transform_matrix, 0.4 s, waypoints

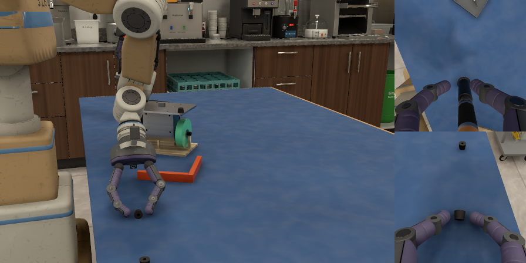R 260 -427 775, -6 -72 -69, -100 8 0, 26, tips 0 -22 146, 0 21 147. L 360 350 956, 1 0 -100, 98 -17 1, 26, tips 0 22 146, 0 -21 147. Base. Camera 167 -1175 1139, 26 93 -27, 96 -27 0
right matrix: -0.053 -0.997 -0.059 0.260 -0.692 0.080 -0.718 -0.427 0.720 0.003 -0.694 0.775; gripper: 0.026; thumb: 0.000 -0.022 0.146; index: 0.000 0.021 0.147
left matrix: 0.173 0.985 0.006 0.360 0.985 -0.173 0.001 0.350 0.002 0.006 -1.000 0.956; gripper: 0.026; thumb: 0.000 0.022 0.146; index: 0.000 -0.021 0.147
base: 0.000 0.000 0.000

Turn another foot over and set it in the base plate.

right matrix: -0.053 -0.997 -0.059 0.260 -0.691 0.080 -0.718 -0.427 0.721 0.003 -0.693 0.773; gripper: 0.019; thumb: 0.000 -0.016 0.146; index: 0.000 0.016 0.147
left matrix: 0.172 0.985 0.007 0.360 0.985 -0.172 0.003 0.350 0.004 0.006 -1.000 0.956; gripper: 0.027
base: 0.000 0.001 0.000
